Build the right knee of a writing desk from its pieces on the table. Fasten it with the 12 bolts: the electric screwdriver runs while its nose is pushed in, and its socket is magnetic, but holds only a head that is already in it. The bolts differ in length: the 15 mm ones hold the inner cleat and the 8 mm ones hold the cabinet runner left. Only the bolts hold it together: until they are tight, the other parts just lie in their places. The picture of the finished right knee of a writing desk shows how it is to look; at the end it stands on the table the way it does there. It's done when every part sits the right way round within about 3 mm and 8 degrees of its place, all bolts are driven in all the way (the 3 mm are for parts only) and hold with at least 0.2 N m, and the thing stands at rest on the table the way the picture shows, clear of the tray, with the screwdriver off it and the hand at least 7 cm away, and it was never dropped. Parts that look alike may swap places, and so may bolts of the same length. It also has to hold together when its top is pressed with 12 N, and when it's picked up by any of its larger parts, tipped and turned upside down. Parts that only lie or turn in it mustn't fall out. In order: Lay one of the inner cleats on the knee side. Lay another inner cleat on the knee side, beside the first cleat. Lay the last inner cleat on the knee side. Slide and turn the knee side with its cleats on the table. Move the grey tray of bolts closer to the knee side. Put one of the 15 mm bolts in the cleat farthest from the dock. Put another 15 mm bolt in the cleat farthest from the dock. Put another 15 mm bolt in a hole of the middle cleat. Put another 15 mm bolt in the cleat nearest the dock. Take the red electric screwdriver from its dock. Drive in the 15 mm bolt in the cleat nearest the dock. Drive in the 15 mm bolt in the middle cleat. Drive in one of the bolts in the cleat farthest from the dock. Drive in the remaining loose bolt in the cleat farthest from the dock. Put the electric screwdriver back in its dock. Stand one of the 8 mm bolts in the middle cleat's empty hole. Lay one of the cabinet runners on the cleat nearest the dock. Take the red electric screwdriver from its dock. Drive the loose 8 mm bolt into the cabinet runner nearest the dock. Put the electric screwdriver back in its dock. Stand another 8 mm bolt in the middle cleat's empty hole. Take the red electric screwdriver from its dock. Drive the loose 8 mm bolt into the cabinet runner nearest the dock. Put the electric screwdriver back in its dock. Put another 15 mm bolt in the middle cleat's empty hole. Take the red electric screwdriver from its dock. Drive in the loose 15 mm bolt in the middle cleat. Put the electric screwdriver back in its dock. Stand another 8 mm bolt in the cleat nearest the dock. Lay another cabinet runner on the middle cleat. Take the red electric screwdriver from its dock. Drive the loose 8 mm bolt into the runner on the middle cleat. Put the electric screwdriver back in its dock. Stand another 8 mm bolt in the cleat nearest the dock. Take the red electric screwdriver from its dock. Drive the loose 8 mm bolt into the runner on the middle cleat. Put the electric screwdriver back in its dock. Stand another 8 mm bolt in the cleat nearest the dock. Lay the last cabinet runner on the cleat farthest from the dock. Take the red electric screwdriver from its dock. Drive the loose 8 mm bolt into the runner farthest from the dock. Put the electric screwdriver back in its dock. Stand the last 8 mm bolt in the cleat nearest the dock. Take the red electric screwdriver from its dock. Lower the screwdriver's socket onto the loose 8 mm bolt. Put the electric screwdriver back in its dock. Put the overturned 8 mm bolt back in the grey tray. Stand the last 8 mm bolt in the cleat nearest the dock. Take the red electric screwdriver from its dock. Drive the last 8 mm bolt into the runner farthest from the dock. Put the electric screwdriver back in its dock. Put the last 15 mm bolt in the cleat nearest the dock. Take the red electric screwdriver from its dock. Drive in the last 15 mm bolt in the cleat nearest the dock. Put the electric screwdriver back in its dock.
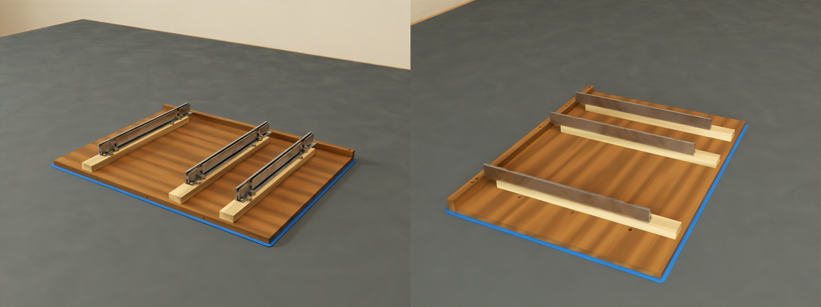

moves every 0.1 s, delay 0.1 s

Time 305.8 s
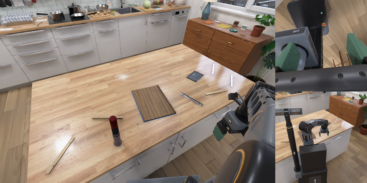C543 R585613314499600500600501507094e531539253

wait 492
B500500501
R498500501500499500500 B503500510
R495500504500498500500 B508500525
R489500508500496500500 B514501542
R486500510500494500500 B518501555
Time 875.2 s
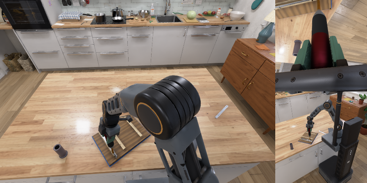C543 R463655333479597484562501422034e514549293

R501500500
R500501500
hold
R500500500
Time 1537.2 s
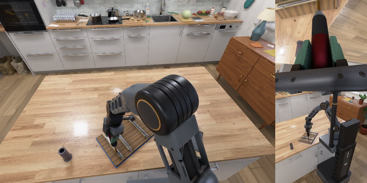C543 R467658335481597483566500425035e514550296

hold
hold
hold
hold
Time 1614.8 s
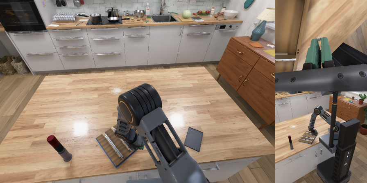C543 R504692339547588500583456465006e500571313

R450498493515520514500
R449498493513518515500
R449499493511515514500
R451500493508512513500
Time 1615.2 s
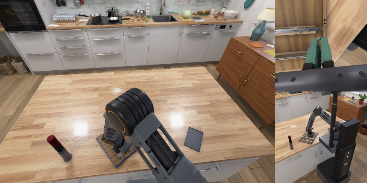C543 R482692336530595510573484434006e494568305

R462501494505507510500
R475501497502503505500
R487500499501501502500
hold
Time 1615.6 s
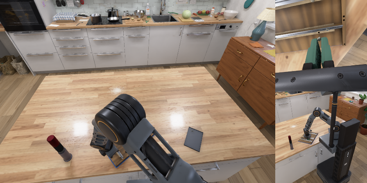C543 R466692333519597516566499425006e489570301

hold
hold
hold
hold
hold
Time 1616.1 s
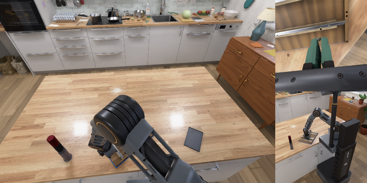C543 R464692333518597516566500425006e489570300

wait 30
R500502500
R501509500
R502516500
R502519500
R501517500
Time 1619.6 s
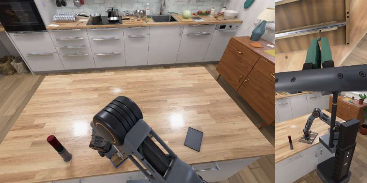C543 R465696333518597516566500425006e488572301

R501513501
R502508502
hold
hold
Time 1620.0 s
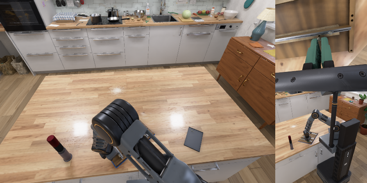C543 R465701333518597516566500425006e486577303

hold
hold
R500500500
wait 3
R500501500
hold
R500502501
hold
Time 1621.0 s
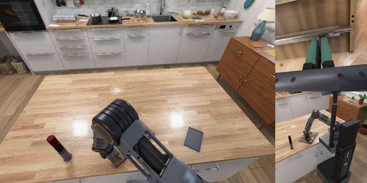C543 R465702333518597516566500425006e485577304

R500502500
R499502500
hold
hold
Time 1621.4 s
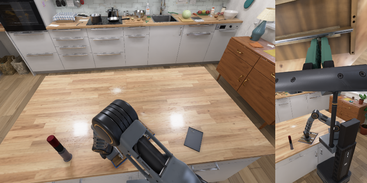C543 R465703334518597516566500425006e485578304

hold
hold
hold
hold
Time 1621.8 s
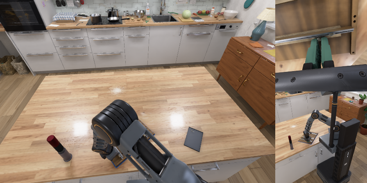C543 R465703334518597516566500425006e485578304

hold
hold
R500501500
R500502500
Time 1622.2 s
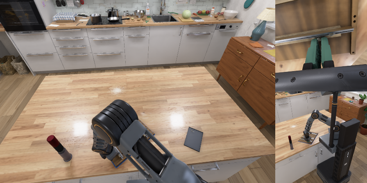C543 R465703334518597516566500425006e485578304

R500502500
R500501500
R500501500
hold
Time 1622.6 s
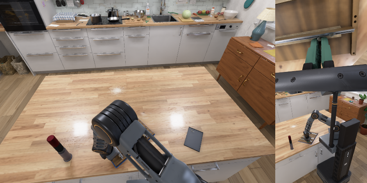C543 R465703334518597516566500425006e485578304

hold
hold
hold
hold
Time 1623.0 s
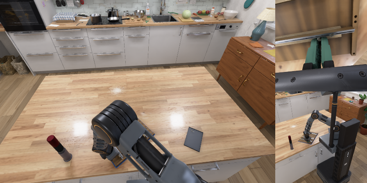C543 R465704334518597516566500425006e485579304

hold
hold
R500500500500500500515
R500500500500500500507
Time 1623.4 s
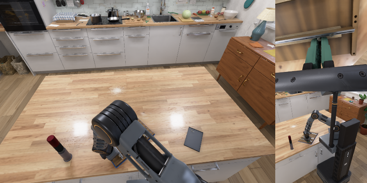C543 R465704334518597516566500425006e485579304

hold
hold
hold
hold
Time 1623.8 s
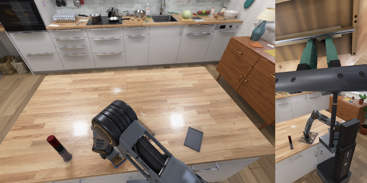C543 R465704334518597516566500425021e485579304

hold
hold
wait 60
R499496499
R498490498
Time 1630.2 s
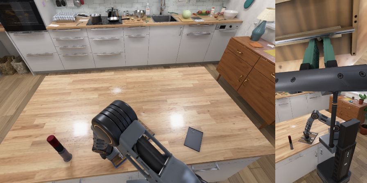C543 R465704333518597516566500425013e485579304

R495481497500500501540
R492473496499500501540
R484467498498500501540
R474464502498501503540
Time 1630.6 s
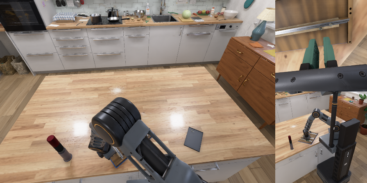C543 R463696332517597516566501425013e487573301

R468463505497501505540
R467462505495501505540
R467463505494502506540
R466463506494502507533
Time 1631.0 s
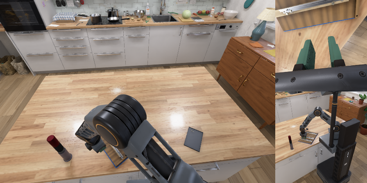C543 R448678334510599510565501424033e490566297

R466464507494501507500
R465465506494501508500
R465465506494502508500
R466463506494502508500
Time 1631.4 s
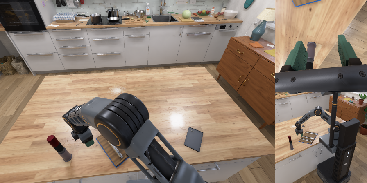C543 R433662336499600501563501422062e491565296

R467463506494502508500
R466463505494502508500
R463467501494502507500
R459474494495501506500
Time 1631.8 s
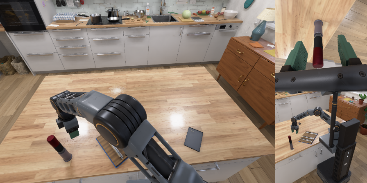C543 R418646339488599492560501420062e490566297

R457485487496501506500
R459498481496501505500
R468506481497501503500
R478507485499501502500
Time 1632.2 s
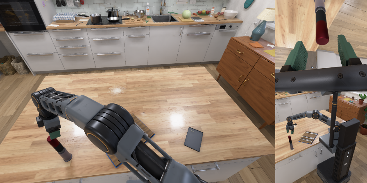C543 R402640334481597486559500419062e483575298

R488504490
R496502496500500501500
hold
hold
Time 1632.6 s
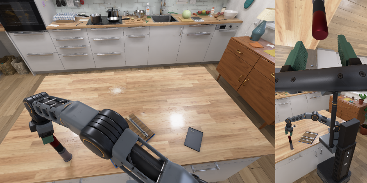C543 R396642329479597485559500419062e479579296

hold
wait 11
R500502500500500500492
R499510500
R499519500
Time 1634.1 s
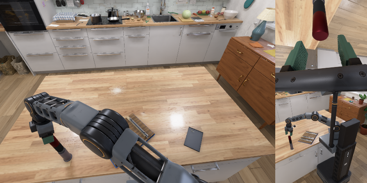C543 R396643329479597485559501419062e479579296

R499527500
R499529500
R500526500
R500520500
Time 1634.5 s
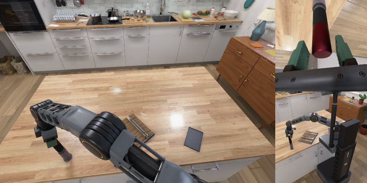C543 R395655329479597485559500419054e478583297

R500514500
R500508500
R500503500
R501501500
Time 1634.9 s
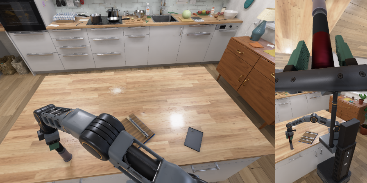C543 R395660329479597485559500419054e476586298

R501500500500500500460
R500500500500500500460
R500500500500500500460
R500500500
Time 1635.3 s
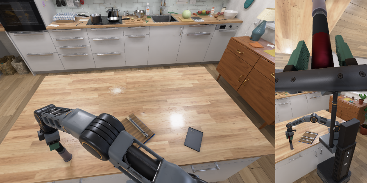C543 R396660329479597485559500419054e476586298

R500499500500500500460
R500499500500500500460
R500500500500500500490
R500500501500500501490
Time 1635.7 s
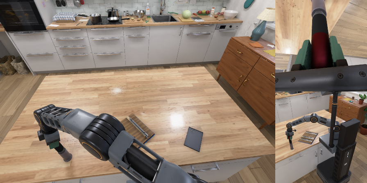C543 R396660329479597485559500419034e476586298

R500500501500500501490
hold
hold
R499500500501500500500
hold
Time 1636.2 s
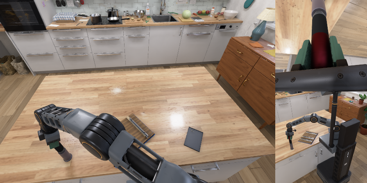C543 R396660329479597484559500419034e476586298

hold
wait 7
R500499501
R500492501
R500483501
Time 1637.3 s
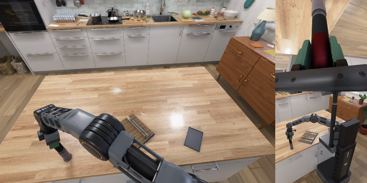C543 R396660329479597485559500419034e476586298

R500471501
R500463500
R500461499
R501461498
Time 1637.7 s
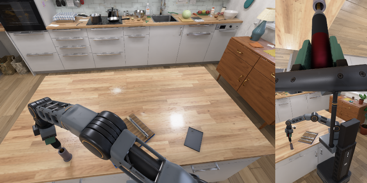C543 R395648329479597485559500419034e478582297

R501462498
R501461500
R506464501500499500500
R515470502
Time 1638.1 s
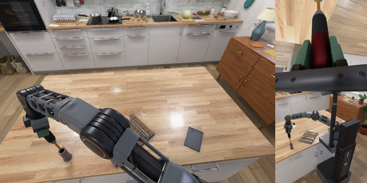C543 R396631329479597485559500419034e480577296

R528484503500499500500
R541501504500499500500
R548511504500498500500
R549513503
